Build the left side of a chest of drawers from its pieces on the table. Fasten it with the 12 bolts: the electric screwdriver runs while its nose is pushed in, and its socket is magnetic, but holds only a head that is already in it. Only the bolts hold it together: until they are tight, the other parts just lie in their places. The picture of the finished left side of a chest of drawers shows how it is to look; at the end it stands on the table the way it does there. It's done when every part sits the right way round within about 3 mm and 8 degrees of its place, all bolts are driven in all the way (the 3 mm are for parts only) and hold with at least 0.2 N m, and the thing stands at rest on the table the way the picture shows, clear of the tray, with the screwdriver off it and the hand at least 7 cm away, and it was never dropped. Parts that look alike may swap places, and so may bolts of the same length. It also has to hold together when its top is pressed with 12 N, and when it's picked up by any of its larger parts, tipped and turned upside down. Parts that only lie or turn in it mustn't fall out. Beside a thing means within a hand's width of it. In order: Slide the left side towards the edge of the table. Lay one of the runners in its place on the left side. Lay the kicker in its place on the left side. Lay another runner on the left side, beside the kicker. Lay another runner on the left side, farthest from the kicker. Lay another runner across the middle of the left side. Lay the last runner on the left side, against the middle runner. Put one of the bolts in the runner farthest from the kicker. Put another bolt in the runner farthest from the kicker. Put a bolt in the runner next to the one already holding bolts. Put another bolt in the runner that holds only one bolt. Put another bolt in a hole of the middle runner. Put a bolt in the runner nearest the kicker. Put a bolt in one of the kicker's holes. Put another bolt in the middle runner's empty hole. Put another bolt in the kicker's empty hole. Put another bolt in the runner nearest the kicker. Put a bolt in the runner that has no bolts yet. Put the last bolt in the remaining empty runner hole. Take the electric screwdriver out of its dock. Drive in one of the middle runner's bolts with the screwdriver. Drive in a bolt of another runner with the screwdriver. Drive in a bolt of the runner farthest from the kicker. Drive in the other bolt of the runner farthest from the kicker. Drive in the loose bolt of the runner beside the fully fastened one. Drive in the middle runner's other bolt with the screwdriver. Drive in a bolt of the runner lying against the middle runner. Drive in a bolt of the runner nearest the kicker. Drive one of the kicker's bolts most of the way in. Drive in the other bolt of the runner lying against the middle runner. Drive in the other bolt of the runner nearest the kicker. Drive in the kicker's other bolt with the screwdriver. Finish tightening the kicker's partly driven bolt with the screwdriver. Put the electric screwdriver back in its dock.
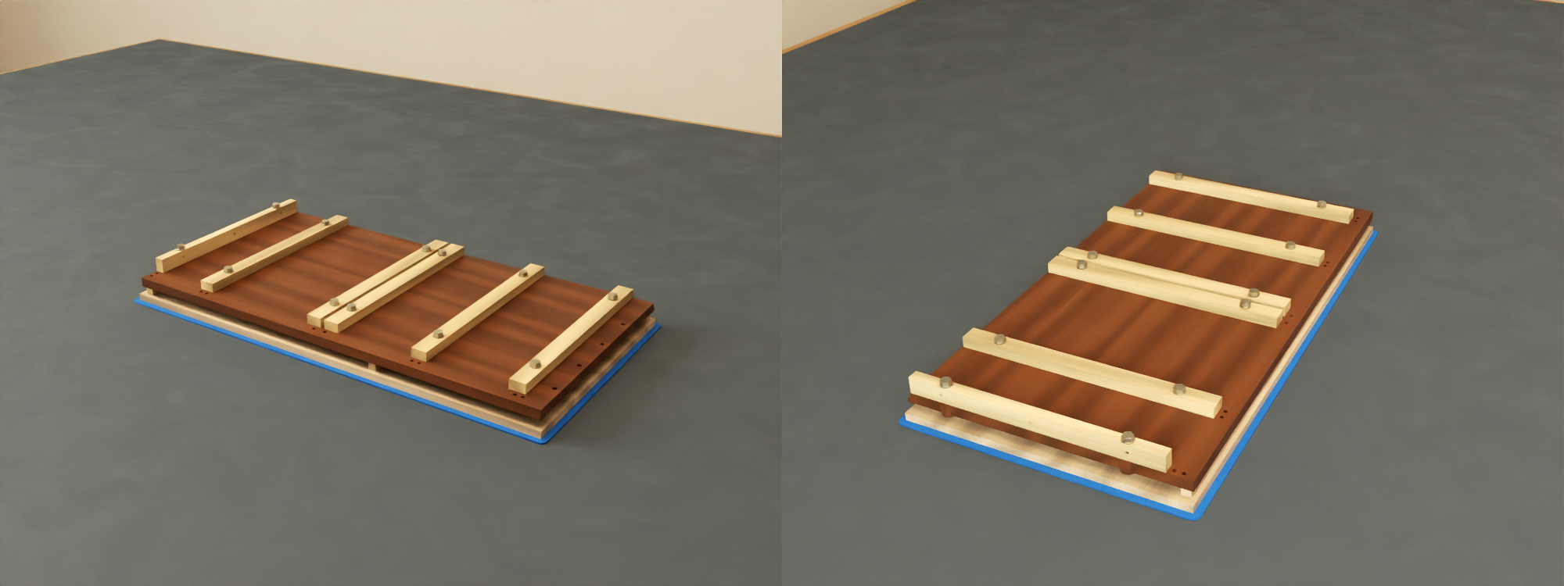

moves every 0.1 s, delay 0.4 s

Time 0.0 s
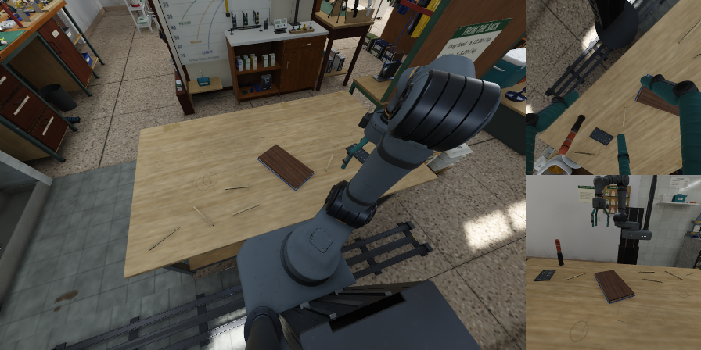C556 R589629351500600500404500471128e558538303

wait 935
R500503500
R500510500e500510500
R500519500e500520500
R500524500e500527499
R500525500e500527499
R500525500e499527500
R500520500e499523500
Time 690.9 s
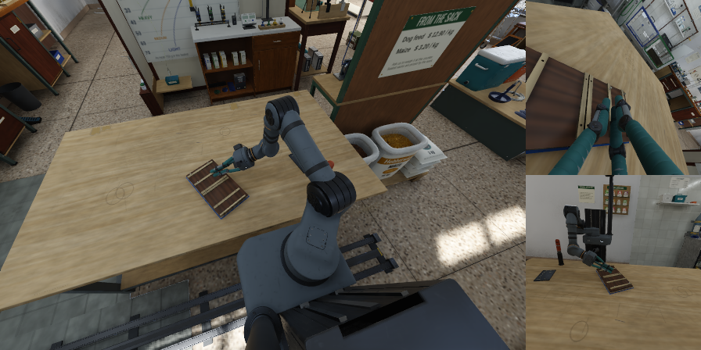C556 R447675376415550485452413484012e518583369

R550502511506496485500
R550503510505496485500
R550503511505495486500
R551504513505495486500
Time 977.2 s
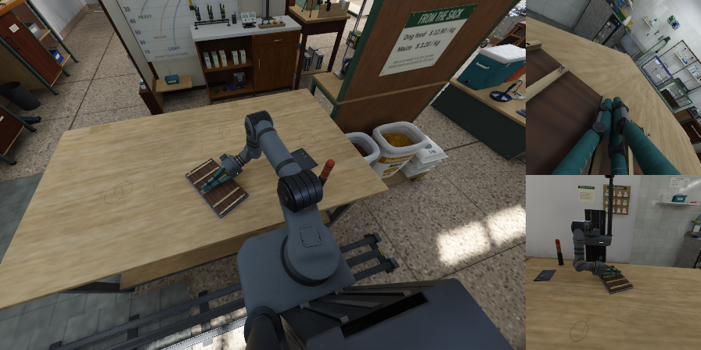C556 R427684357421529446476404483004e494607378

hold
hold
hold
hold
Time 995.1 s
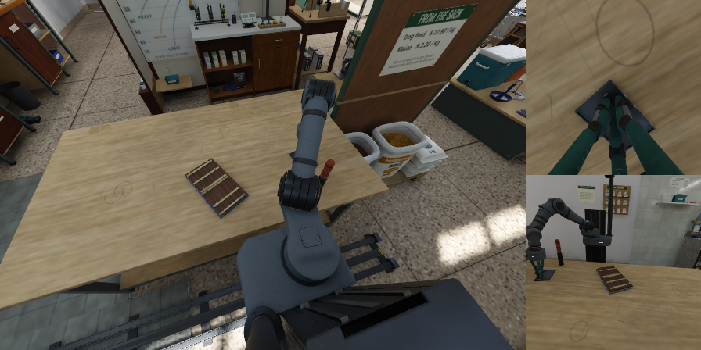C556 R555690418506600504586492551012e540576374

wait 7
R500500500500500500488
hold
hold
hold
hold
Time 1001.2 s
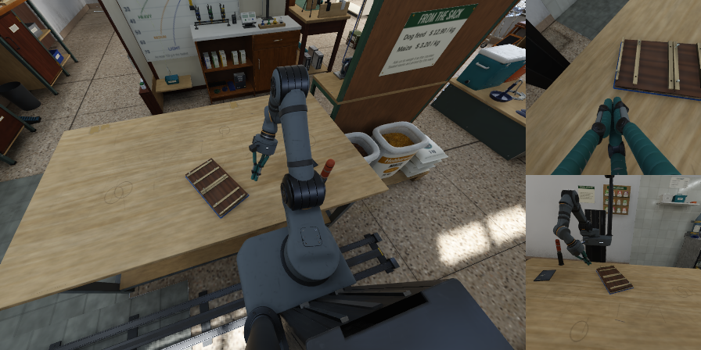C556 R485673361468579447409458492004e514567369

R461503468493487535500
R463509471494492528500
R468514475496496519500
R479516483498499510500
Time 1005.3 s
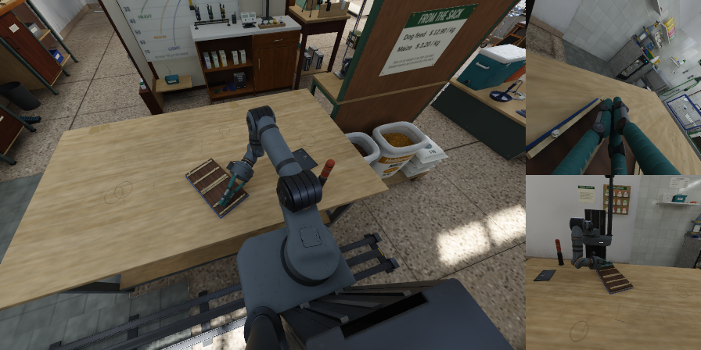C556 R452680335450529419484404475004e496602379

R502503492
R501504495
R500503498
hold
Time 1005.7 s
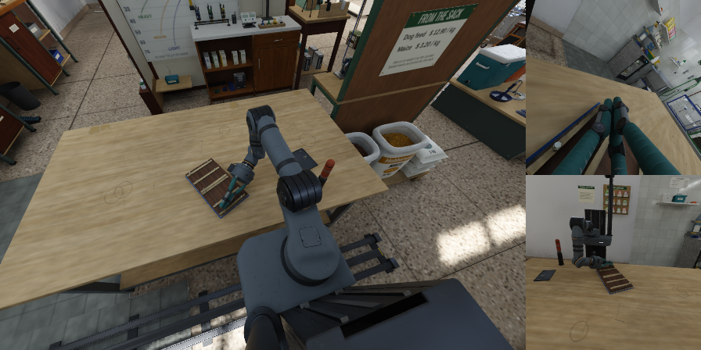C556 R454680331449529419484404476004e496601379

hold
hold
hold
hold
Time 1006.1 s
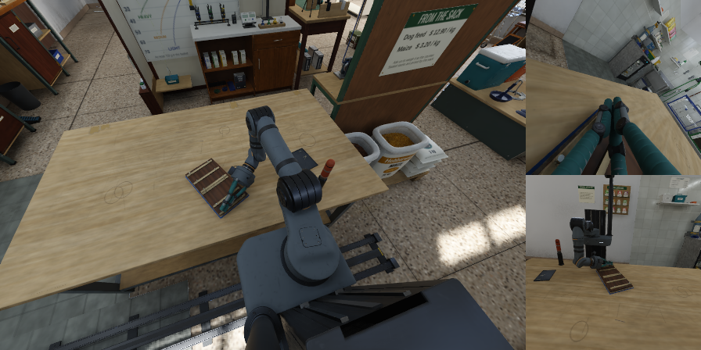C556 R454681329450529419484404476004e496602379

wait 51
R499501499
hold
hold
hold
hold
hold
hold
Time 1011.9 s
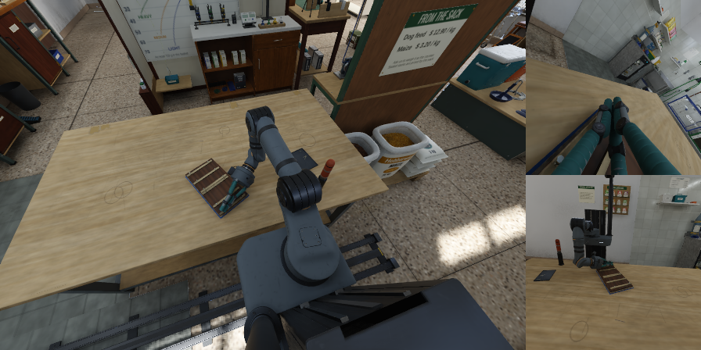C556 R454682329450529419484404475004e495602379

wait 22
R500499501
hold
hold
hold
hold
hold
hold
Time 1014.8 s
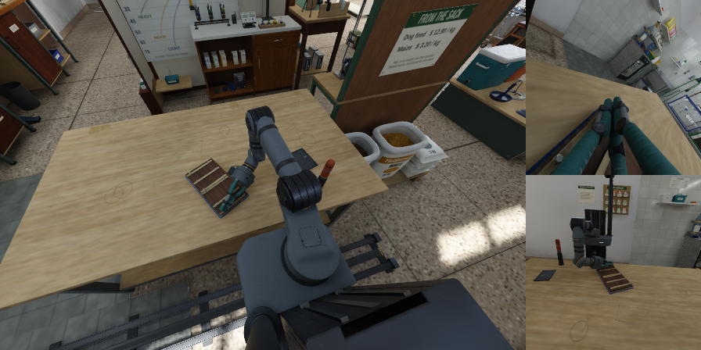C556 R454681329450529419484404475004e496602379

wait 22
R500502500
R500504500
R500505500
hold
hold
hold
hold
hold
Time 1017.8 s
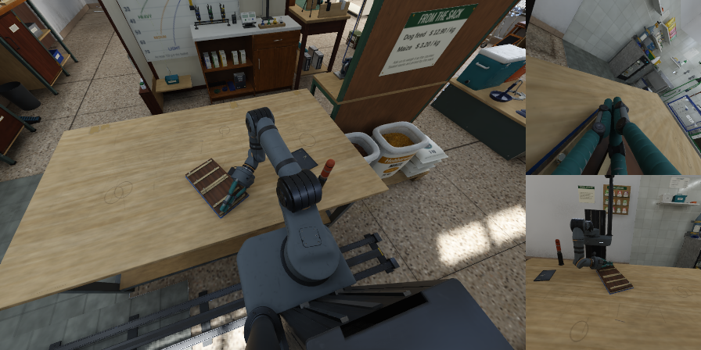C556 R454683329450529419484404476004e495604379

hold
hold
hold
hold
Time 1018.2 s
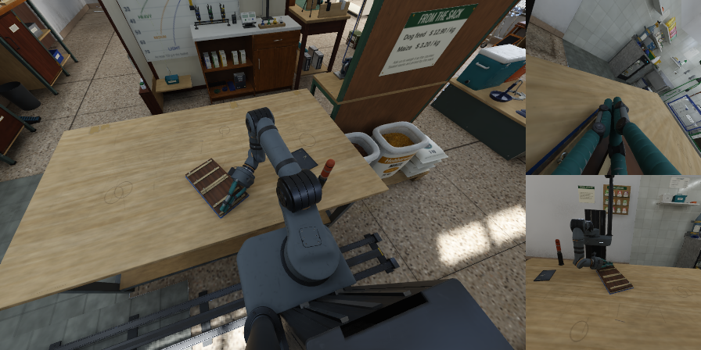C556 R454683329450529419484404475004e495604379

hold
hold
R500499500500500500514
R501499500500500500503
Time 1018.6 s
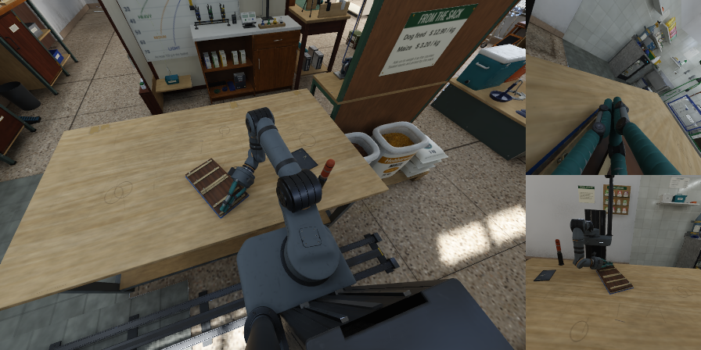C556 R454683329450529419484404475004e495604379

R501499500500500500507
hold
R500499500
hold
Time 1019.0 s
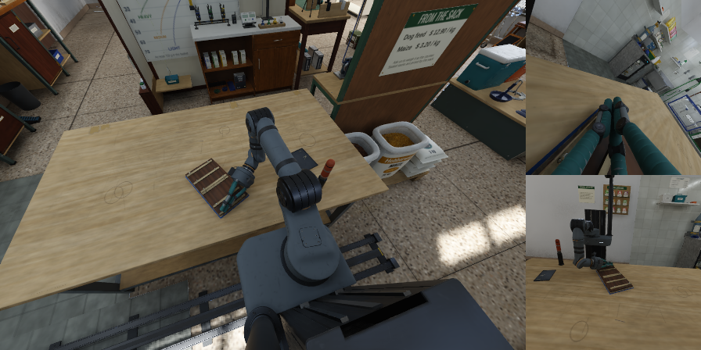C556 R454683329450529419484404475007e496603379

hold
hold
hold
R500499500500500500504
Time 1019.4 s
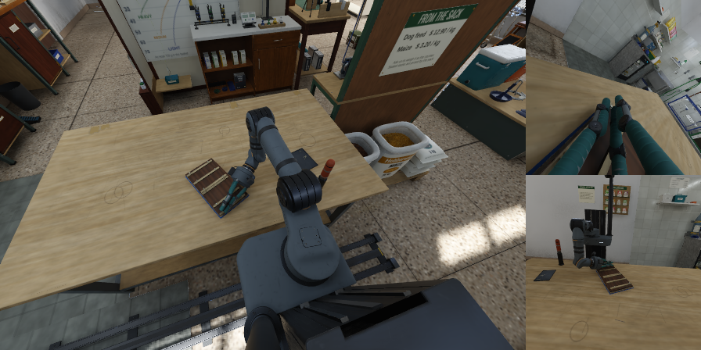C556 R454682329450529419484404475013e496603379

R499498500
R501496502
R503495506
R503488506500500500497
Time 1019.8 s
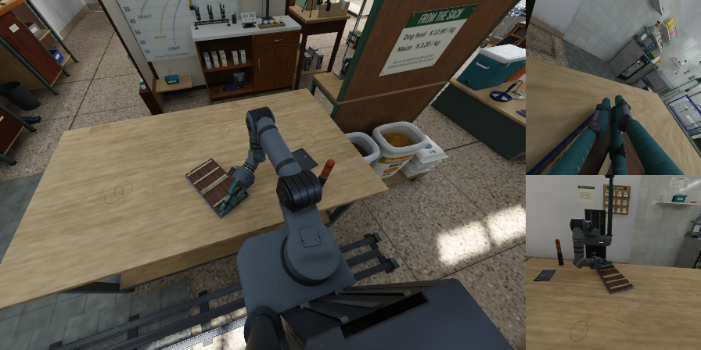C556 R454682329450529419484404475015e496603379

R501478503
R500480500
R500491499
R500498500
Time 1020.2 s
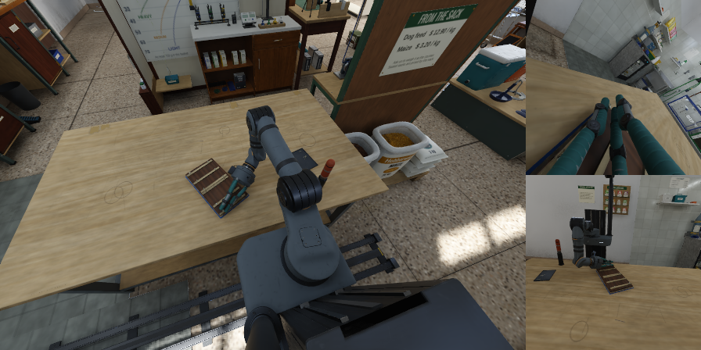C556 R455679331449529419484404475017e497600379

hold
hold
hold
hold
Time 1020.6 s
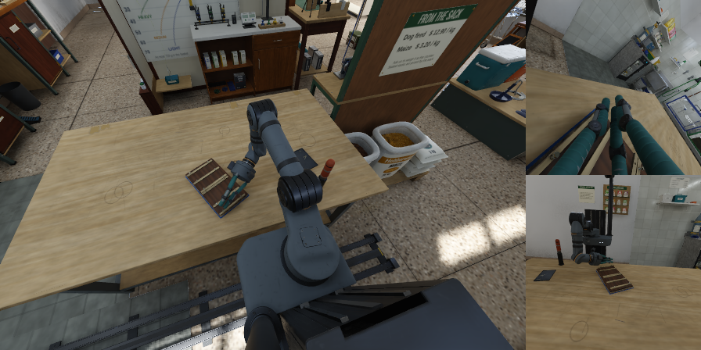C556 R455674331450530419484404475014e497595378

hold
hold
hold
hold
hold
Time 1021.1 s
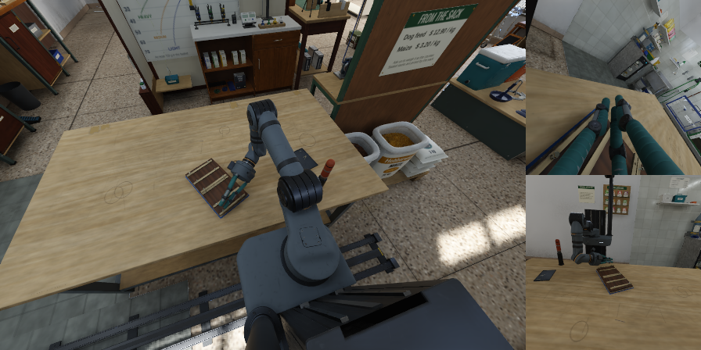C556 R455674331450529419484404475014e497595378

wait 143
R502498502500500500503
R507494507
R515492514501501499497
R523493522504501496500
R530496529506501493500
R534499533508501491500
R536501535510502489500
R536502535511503488500
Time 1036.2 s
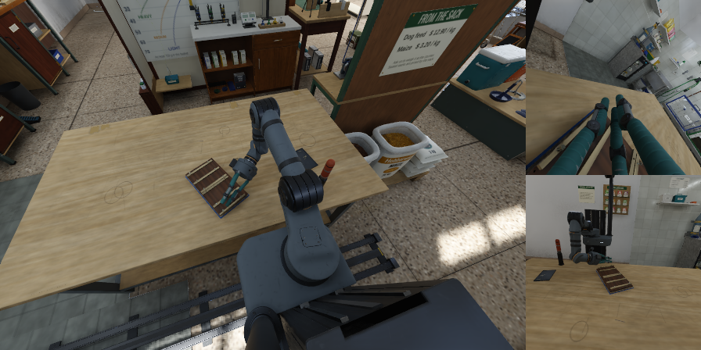C556 R461671336450533420482405473012e504591379

R537503535511503488500
R537503535511503488500
R537503536511503488500
R537504536511504488500
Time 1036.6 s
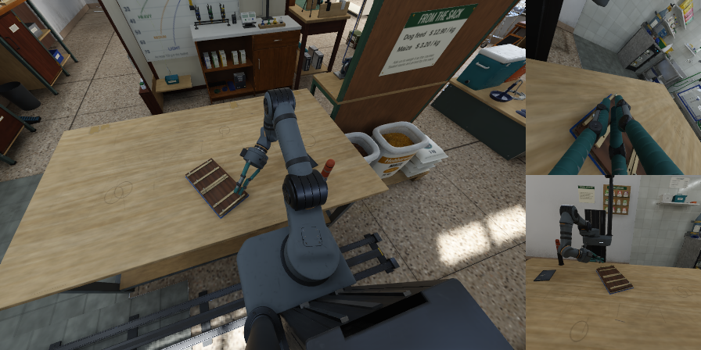C556 R474671349453548426469413463012e516582378

R538504536511504488500
R538504535511505488500
R537504535511505489500
R537504535511505489500
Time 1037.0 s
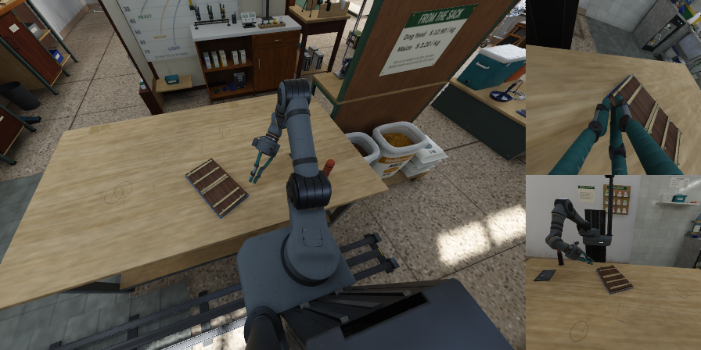C556 R490672365459567438452427452012e525575375

R537503535511505489500
R536503535512505490500
R536503535512506490500
R537503535511506491500
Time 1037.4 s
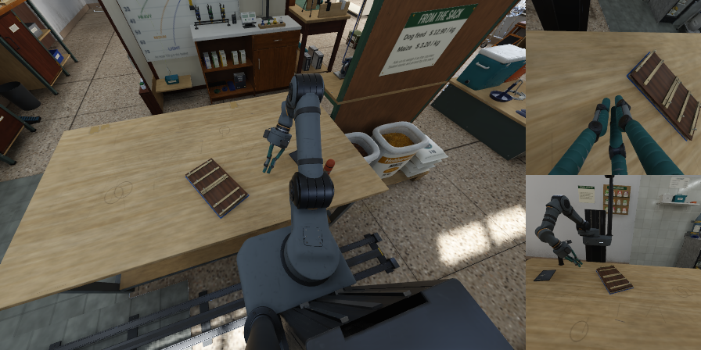C556 R508674382469584455436446445012e532571373

R538503536511506491500
R538504536511506491500
R537504537511506492500
R536504537510506493500
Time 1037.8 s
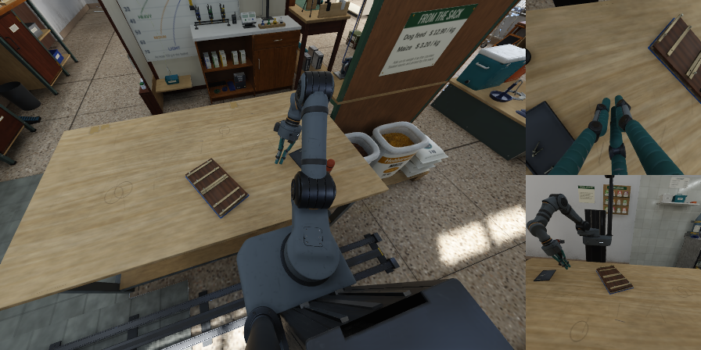C556 R522675395477593470425464444012e538569372

R536504535509505493500
R533504532508504495500
R527506527506503496500
R520508520
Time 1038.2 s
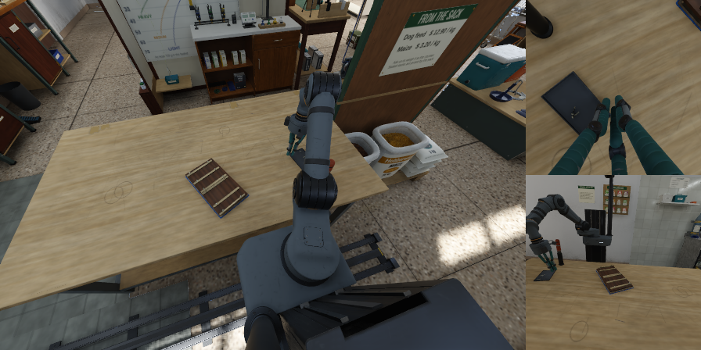C556 R541677413488598488416483448012e543572373

R511507512
R505504505501500500500
hold
hold
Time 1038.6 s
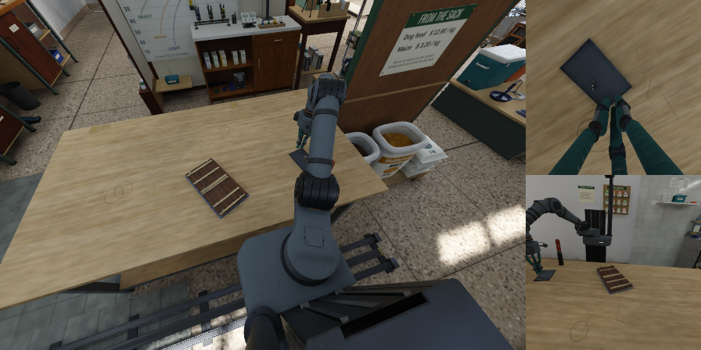C556 R552679423493600495413492451012e548578376

R499500500
hold
hold
hold
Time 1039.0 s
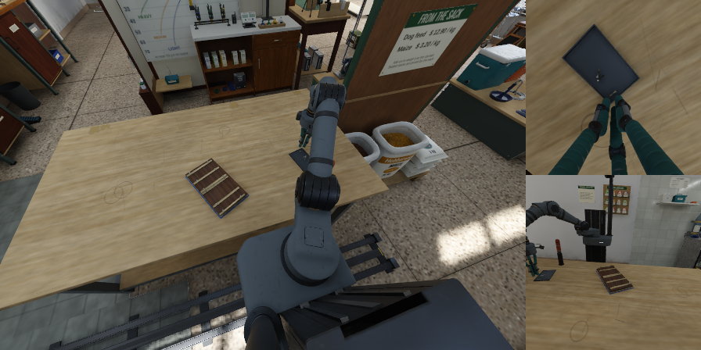C556 R554680425493600496413492451012e549580377

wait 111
R500500500500500500496
R499500501500504499500
R498501501500509498500
R495504502501516498500
R493506504501522497500
